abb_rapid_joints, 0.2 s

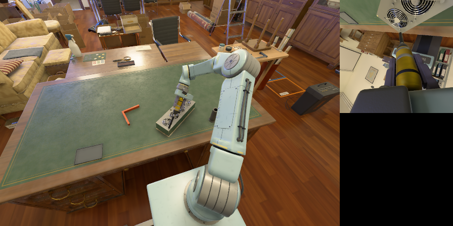R joints 39 56 43 90 -30 94 -24, 524 -37 951, -49 54 -69, -22 -84 -50, 33. Torso joints 540. Base. Camera 14 161 1524, 62 -20 -76, -30 -95 0
MoveAbsJ [39.4,55.6,42.5,89.5,-30.4,94.4,-23.9], vmax, fine, tool0;
g_MoveTo 32.6;
Set_torso [540.1];
Set_base [0.0,0.0,0.0];

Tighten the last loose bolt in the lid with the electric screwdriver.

MoveAbsJ [39.4,55.5,42.5,89.0,-30.8,95.1,-24.2], vmax, fine, tool0;
g_MoveTo 0.2;
Set_base [0.0,0.1,0.0];
